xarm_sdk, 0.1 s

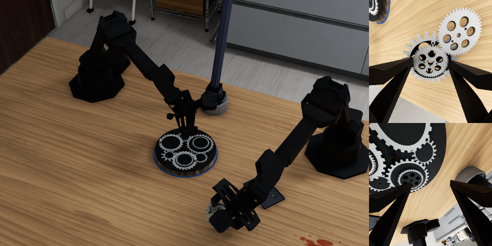R 206 8 90, -43 13 -89, -81 -48 33, 65. L 504 225 83, -11 -48 -87, 28 82 -49, 57. Camera 1323 502 1231, -66 -31 -68, -41 91 -1
right.set_servo_cartesian([206.3, 8.1, 90.1, 159.9, 18.2, -65.9])
right.set_gripper_position(833)
left.set_servo_cartesian([503.8, 225.0, 83.0, -150.4, 2.4, 162.8])
left.set_gripper_position(731)

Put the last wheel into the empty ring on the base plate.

right.set_servo_cartesian([207.1, -0.5, 108.4, 152.4, 29.3, -71.5])
right.set_gripper_position(834)
left.set_servo_cartesian([485.2, 187.5, 99.3, -142.7, 5.1, 159.8])
left.set_gripper_position(673)
